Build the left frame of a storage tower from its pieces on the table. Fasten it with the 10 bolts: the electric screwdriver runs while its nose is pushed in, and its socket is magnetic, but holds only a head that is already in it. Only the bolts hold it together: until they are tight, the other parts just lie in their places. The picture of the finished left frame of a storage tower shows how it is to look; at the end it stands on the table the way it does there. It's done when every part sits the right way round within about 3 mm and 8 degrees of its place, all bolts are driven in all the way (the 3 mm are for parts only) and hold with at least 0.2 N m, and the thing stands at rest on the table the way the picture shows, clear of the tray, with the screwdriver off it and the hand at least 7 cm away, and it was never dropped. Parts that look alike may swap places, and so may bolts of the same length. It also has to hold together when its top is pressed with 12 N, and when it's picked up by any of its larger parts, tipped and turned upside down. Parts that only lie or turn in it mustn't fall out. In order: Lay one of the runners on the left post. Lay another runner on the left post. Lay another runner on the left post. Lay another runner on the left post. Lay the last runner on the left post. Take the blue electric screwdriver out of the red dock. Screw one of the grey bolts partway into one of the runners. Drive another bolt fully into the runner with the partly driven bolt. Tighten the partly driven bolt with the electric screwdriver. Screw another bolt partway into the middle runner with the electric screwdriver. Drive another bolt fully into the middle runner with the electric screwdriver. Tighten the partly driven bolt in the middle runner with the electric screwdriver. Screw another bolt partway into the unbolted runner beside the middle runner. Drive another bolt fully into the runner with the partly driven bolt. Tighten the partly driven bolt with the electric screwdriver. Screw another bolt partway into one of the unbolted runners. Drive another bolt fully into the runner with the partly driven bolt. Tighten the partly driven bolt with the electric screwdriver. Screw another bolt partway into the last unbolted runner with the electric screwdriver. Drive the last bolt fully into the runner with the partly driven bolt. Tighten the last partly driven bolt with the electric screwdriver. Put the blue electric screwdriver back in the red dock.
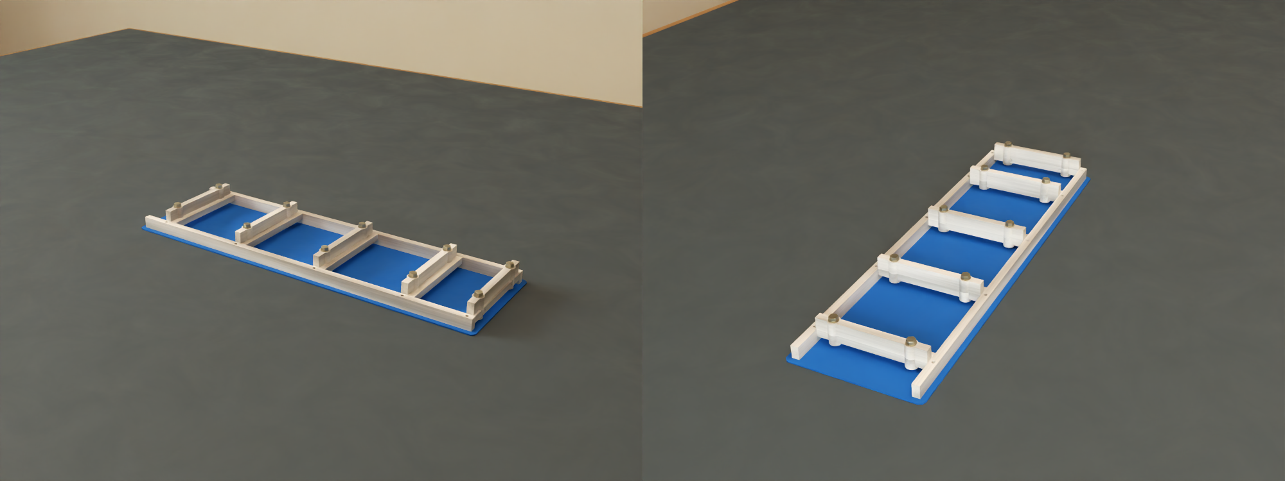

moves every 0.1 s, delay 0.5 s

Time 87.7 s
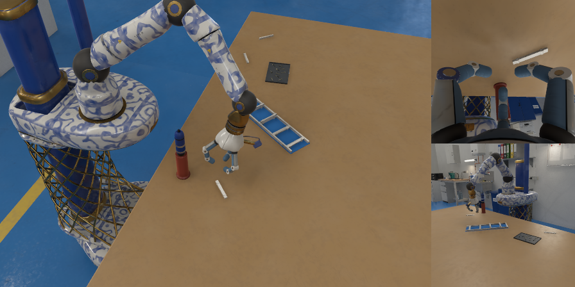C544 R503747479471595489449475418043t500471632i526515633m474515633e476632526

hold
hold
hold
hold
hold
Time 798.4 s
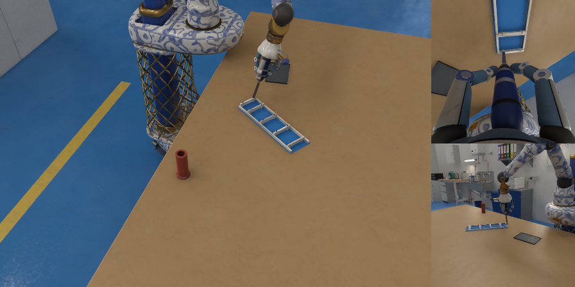C544 R547728580473596496404473499020t500482646i521510646m489509645e546619646

R499499500
hold
hold
hold
hold
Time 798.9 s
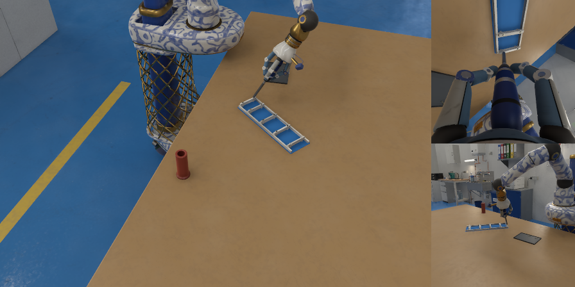C544 R554730581450586492413450501020t500482646i521510646m489509645e560634652

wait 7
R500497500
R500493500
R500491500e501492502
R500494500
hold
hold
hold
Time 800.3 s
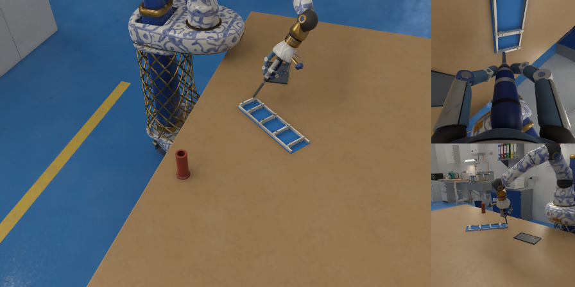C544 R553730581450586492413450501020t500482646i521510646m489509645e560634652

hold
hold
hold
Ri463480472
hold
hold
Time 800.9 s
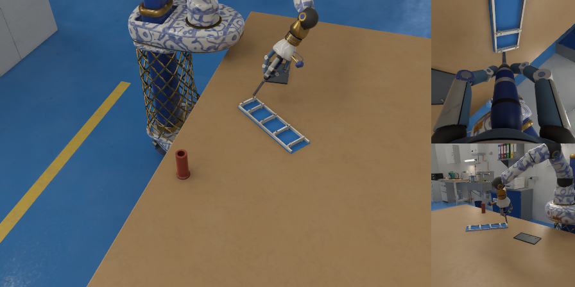C544 R553728581450586491413450501020t500482646i521510646m489509645e560632652

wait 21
R500499501
R501497504i464479472
R503495509
R505491519500500498500m531480471
R507488528501500497500
R508488537502499494500
R508489544502499491500
R507490547503499489500
R505492546504499488500
R504495545504499487500
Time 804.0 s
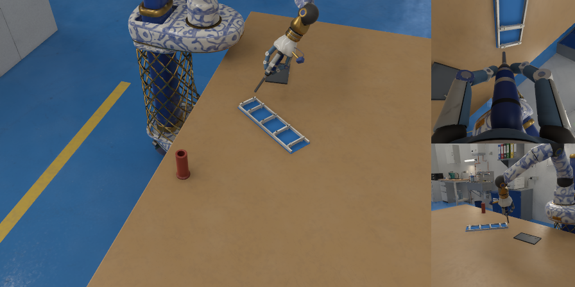C544 R555725587452587491412452501020t500482646i521510646m490509645e560629656

R504495545504499487500
R504495547504499487500i463480472
R505496548504499487500
R505497546503499488500
R505499542503499489500
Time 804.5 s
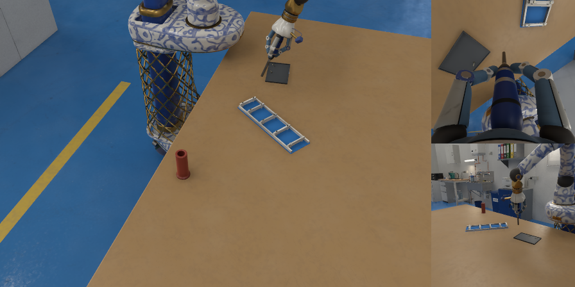C544 R560721609469595494405468497020t500482646i521510646m490509645e549615669

R505504534503499491500
R504510526502500494500
R503514517501500496500
R502515510
R501512505
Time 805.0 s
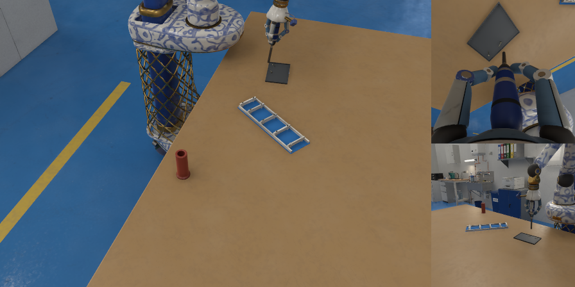C544 R563720631489599497401489494020t500482646i521510646m490509645e530601677

R501508502
R500503501
hold
R500499500
hold
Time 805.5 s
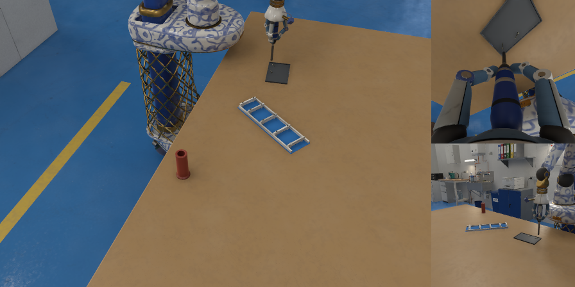C544 R565726644500600499400500493020t500482646i521510646m490509645e527600678

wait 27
R501499499
R503500497
R504501495
R505502494
R503502496
R501502498
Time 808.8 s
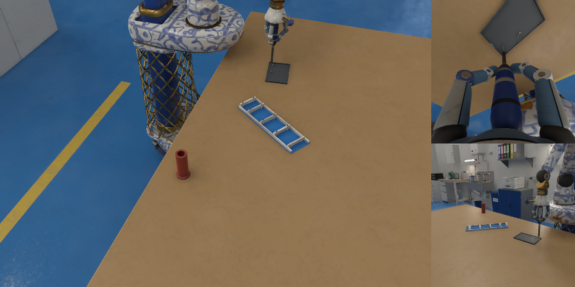C544 R566728644500600500400500493020t500482646i521510646m490509645e529601678

R500501500
hold
hold
hold
hold
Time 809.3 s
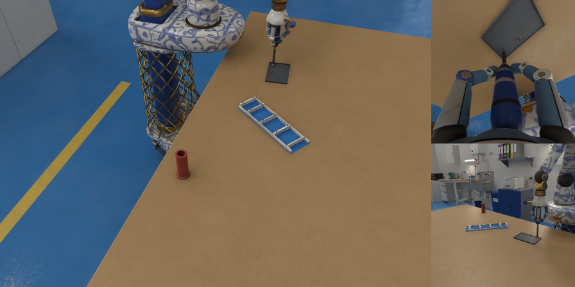C544 R567729642500600500400500493020t500482646i521510646m490509645e531602677

Ri464479472
hold
R499500500
hold
R500501500
R500501501
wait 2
R500500500
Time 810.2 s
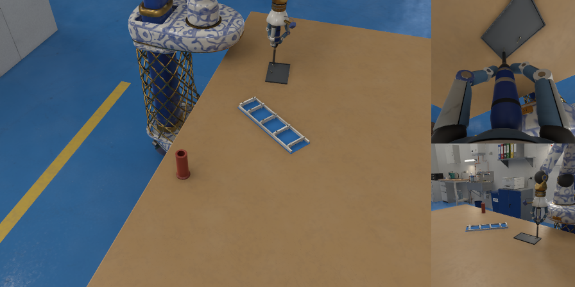C544 R567729642500600500400500493020t500482646i521510646m490509645e532602677

hold
R500500499
R500499500
R500499500
hold
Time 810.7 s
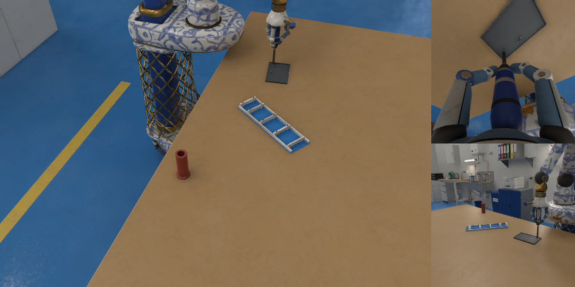C544 R567730642500600500400500493020t500482646i521510646m490509645e532603677

Rm531480472
hold
hold
hold
R500499500500498500500
R501500499500495500500
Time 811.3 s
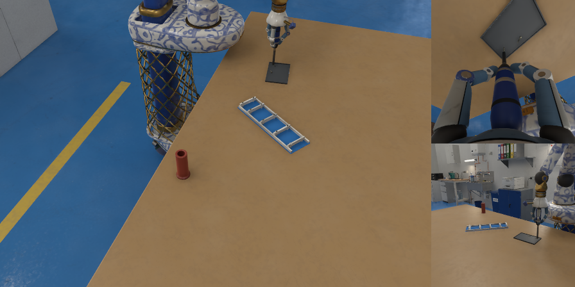C544 R567730642500600500400500493020t500482646i521510646m490509645e532603677

R502500499500491500500
R503501499500486500500
R505501499500483500500
R505500498500482500500i463479472
R505500498500482500500
R504500498500482500500
R504500498501482500500
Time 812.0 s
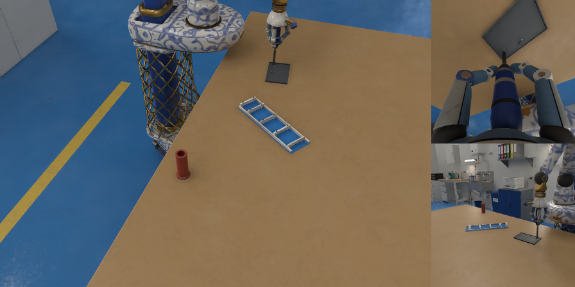C544 R568730642500600500401500484020t500482646i521510646m490509645e533603676

R505500498500482500500
R505500498500482499500
R505500498500483499500
R505500498500482500500
R505500498500482500500
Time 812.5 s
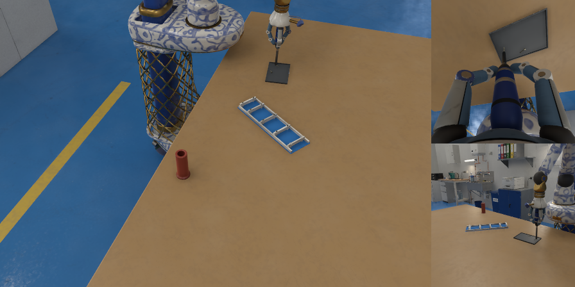C544 R570730641499600500412499453020t500482646i521510646m490509645e533603674

R505500498500482500500
R504500498500483500500
R504500498500483500500
R505500498500482500500
R506500498500482500500
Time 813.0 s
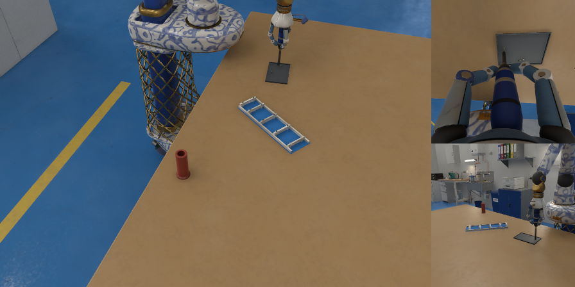C544 R573730640500600500431500427020t500482646i521510646m490509645e534603671

R505500498500482500500
R504500498501482499500
R505500497501483499500
R506500497500483500500
R506500498500482500500
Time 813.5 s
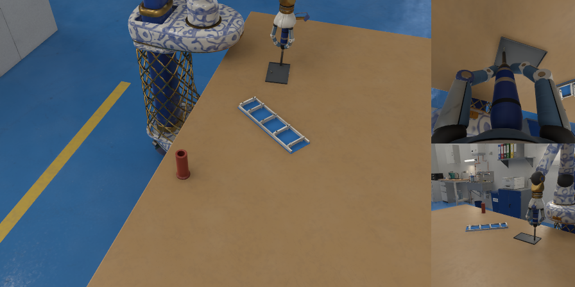C544 R575730639500600500458499409020t500482646i521510646m490509645e534603669

R504500498500484500500
R503500498500487500500
R503500499500492500500
hold
R500500500500499499500
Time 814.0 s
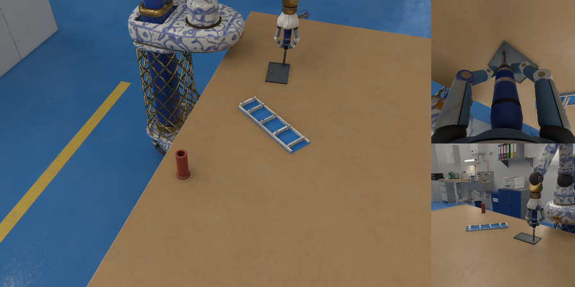C544 R578730638500600500489500401020t500482646i521510646m490509645e535604665

hold
hold
hold
hold
hold
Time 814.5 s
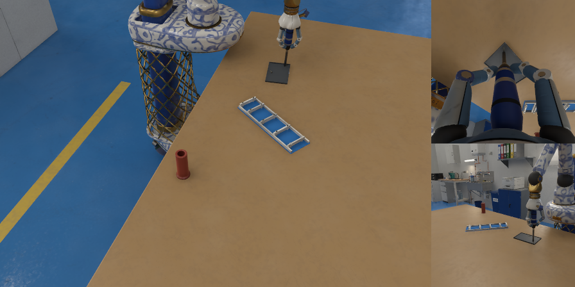C544 R579730638500600500505500400020t500482646i521510646m490509645e535604664

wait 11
Rm530479472
hold
hold
hold
hold
